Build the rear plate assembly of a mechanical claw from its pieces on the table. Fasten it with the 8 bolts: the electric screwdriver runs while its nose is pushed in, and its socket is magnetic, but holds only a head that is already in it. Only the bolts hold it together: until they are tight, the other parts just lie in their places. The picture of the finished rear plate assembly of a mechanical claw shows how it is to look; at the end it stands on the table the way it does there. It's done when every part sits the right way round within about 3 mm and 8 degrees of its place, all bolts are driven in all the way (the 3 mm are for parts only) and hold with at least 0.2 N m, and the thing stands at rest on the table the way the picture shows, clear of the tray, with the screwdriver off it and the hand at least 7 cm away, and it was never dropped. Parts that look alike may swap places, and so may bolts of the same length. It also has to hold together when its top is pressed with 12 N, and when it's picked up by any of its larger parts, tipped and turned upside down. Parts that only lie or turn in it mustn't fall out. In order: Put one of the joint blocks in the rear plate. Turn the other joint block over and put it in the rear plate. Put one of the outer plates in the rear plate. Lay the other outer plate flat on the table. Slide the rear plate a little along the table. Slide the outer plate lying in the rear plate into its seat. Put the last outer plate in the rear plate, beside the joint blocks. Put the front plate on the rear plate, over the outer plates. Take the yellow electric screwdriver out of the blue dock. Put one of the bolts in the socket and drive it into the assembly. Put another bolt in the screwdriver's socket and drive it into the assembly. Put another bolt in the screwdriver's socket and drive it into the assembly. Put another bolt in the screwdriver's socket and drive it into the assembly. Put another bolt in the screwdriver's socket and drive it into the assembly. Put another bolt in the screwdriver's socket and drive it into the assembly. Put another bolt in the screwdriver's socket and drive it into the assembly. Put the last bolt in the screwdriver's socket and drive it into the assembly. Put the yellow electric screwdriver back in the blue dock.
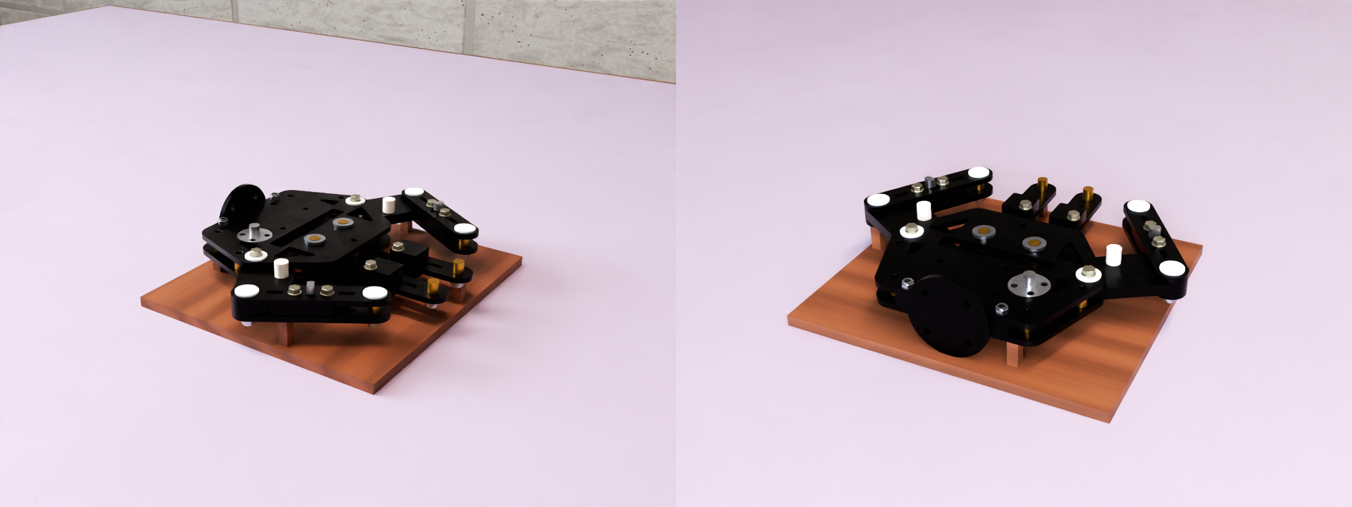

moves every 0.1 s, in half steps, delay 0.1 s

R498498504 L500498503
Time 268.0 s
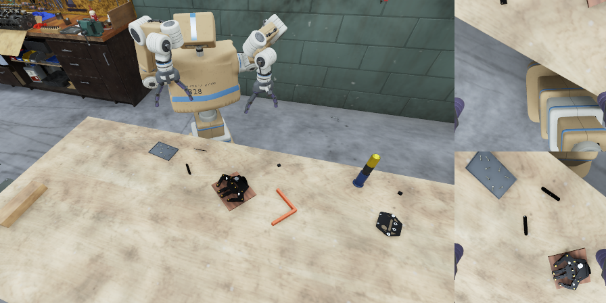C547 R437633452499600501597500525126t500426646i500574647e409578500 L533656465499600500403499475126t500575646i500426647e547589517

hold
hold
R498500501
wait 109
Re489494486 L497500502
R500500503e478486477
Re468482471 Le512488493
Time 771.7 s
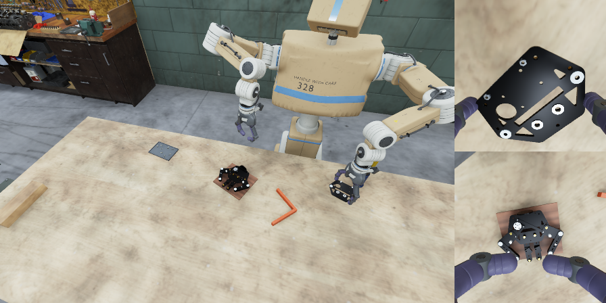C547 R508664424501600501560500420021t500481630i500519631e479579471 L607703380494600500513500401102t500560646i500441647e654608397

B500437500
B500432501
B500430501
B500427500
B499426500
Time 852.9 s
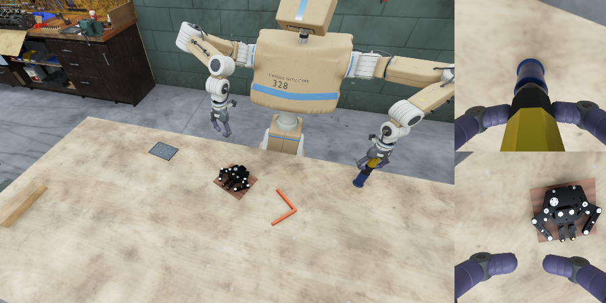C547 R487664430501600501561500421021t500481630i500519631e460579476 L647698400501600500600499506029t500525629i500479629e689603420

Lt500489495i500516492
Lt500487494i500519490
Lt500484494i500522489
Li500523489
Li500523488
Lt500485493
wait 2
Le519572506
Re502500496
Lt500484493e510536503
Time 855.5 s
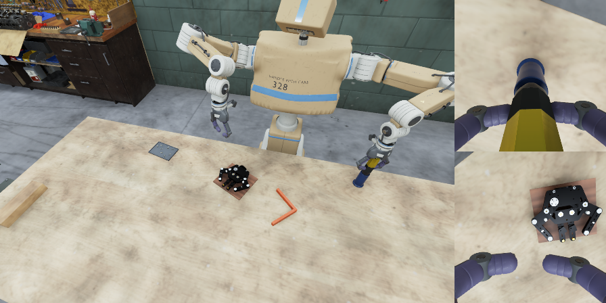C547 R487665430501600501561500421021t500481630i500519631e461580476 L647698400501600500600499506028t500523629i500479629e692612421

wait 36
Li500523488
hold
hold
hold
hold
hold
hold
hold
hold
hold
hold
hold
hold
hold
R502502503500498500500i500499500 L500494503
R512518509500490500500t500503499i500495498 L500478503500502500500e500484503
R524538515500480500500t500506497i500490495e499518486 L500456503498504501500i500523487e501466504
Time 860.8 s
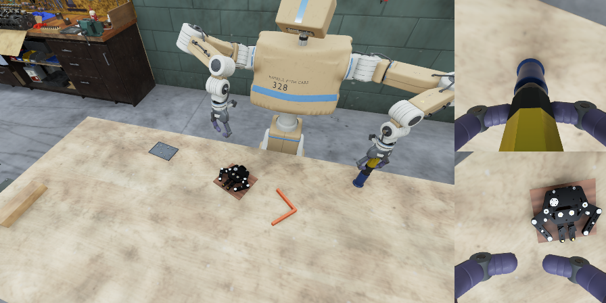C547 R488666430501600501563500422019t500481630i500517630e461581476 L647698400501600500600499506028t500523630i500479630e692611421

R531560522500470500500t500511494i500484491 L501426502498506501500e501446512
R538574524499462498500t500510495i500485492 L500404500500508500500e498430514
R540588527499460498500t500510495i500486492 L500402503500510500500e495432516
R536580525499462498500t500507498i500491497 L497408502500508500500e493436518
R530564520499470498500t500505500i500493499 L497428502500506500500e489444516
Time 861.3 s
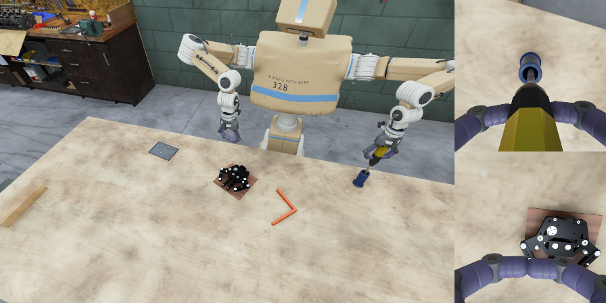C547 R497685436500600502584500446000t500492625i500504625e462590468 L647676400500600499600500499028t500523630i500479630e693595426

R521544514499480498500t500496505i500507506 L500452503502504499500
R513520508 Le492478506
R502504503500496500500 L500488503
hold
hold
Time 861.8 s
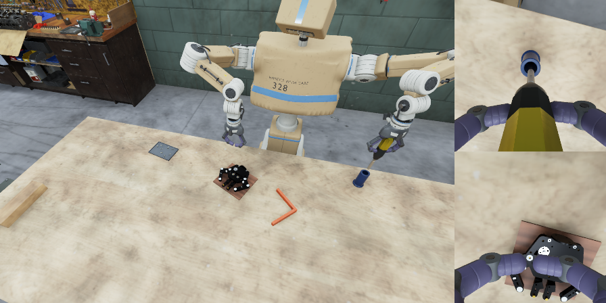C547 R500692437501600502589500455006t500488630i500511631e463593465 L647671400500600500600500497028t500523630i500479630e692590428

hold
R500498503
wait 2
B500499500
B500494500
B500485500
B500475500
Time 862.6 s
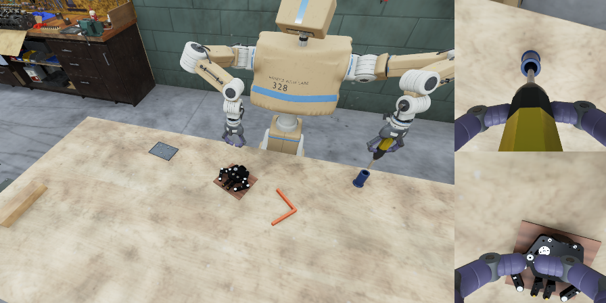C547 R499691438500600502589500455006t500488630i500511631e460594466 L646671400500600500600500497028t500523630i500479630e689590429

B501465500
L495494504 B501456500
B501449500
B501442500
B501436500
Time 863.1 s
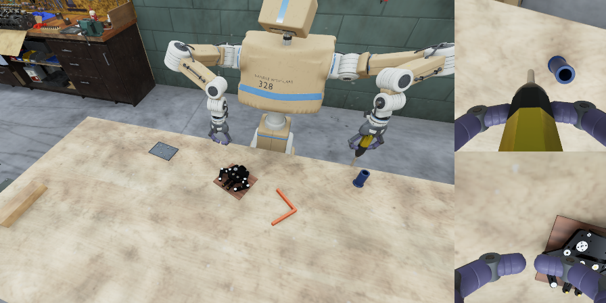C547 R478692444501600502589500455006t500488630i500511631e437594473 L624671406500600500600500497028t500523630i500479630e666590435

B501431500
B501430500
B501430499
B501429499
B501431500
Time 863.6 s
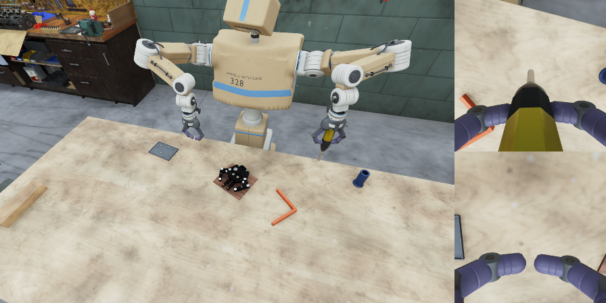C547 R443692454501600502589500455006t500488630i500511631e402593483 L589671416500600500600500497028t500523630i500479630e631590445

B501434500
B501439500
B501444500
B501451500
B500459500
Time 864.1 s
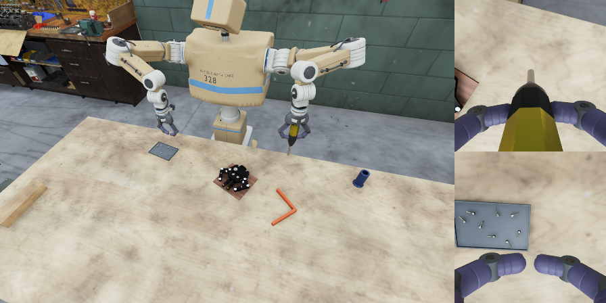C547 R414692462501600502589500455006t500488630i500511631e377593490 L560670425501600500600499497028t500523630i500479630e606590452

B500468500
B500479500
R506496501498500501500 B500488500
hold
hold
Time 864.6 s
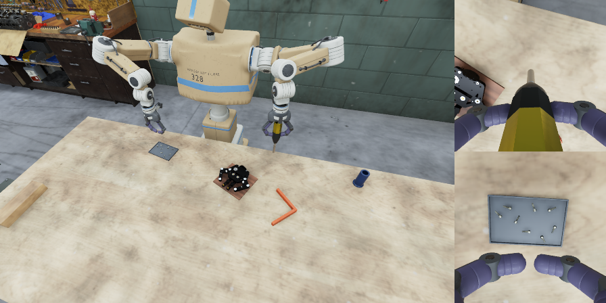C547 R400692466501600501589500455006t500488630i500511631e363593494 L546670429501600500600499497028t500523630i500479630e592590457

hold
hold
hold
hold
hold
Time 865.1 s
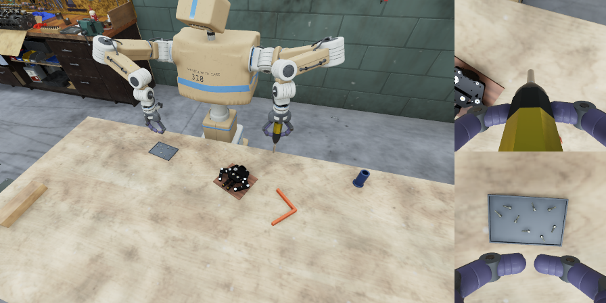C547 R400692466500600501589500455006t500488630i500511631e362593495 L547671429500600500600500497028t500523630i500479630e591590457

hold
hold
hold
hold
hold
hold
hold
hold
hold
hold
hold
hold
hold
hold
hold
hold
Li500524486
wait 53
R500498503500498500500
R498504504500482500500
R496512505500462500500
R495524506500440500500
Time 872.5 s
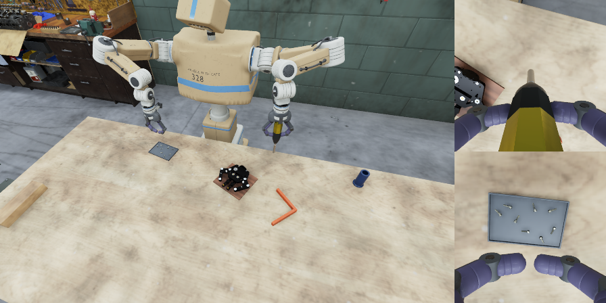C547 R400692467500600501593500463006t500488630i500511631e363594494 L547671429500600500600500497028t500523630i500479630e592590457

R495532506500422500500
R495534506499412498500
R494534505499410498500
R492536506500406500500e497530492
R492534506498408501500
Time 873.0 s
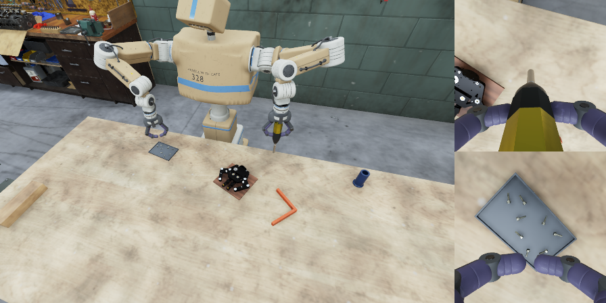C547 R398702468500600502591500542006t500488630i500511631e362600492 L547671429500600500600500497028t500523630i500479630e592590457

R490534507498406501500e490536497
R492534506500406500500e489542498
R492534506500406500500e490544500
R495536506499406498500
R493536508497404500500e494534499
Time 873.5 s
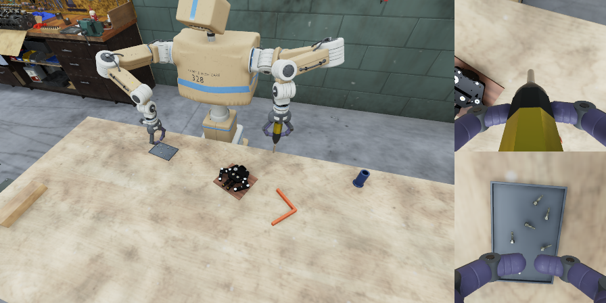C547 R396712469499600501527499596006t500488630i500511631e360610492 L547671429500600500600500497028t500523630i500479630e592591457

R493534508498408501500
R492532509500410500500e497530500
R492532506500414500500e494536505 Le498500497
R493526508499430498500
R495516504497452500500
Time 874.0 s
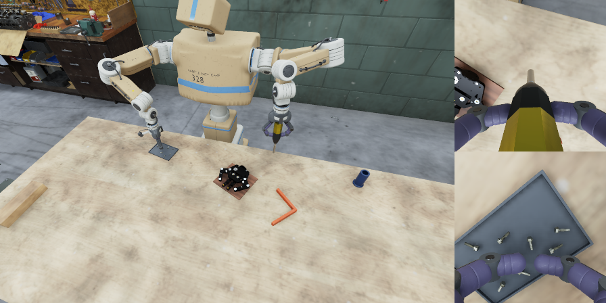C547 R394721469499600500452500588006t500488630i500511631e359617492 L547670429500600499600500497028t500523630i500479630e592590457

R496510505500474500500
hold
hold
hold
hold
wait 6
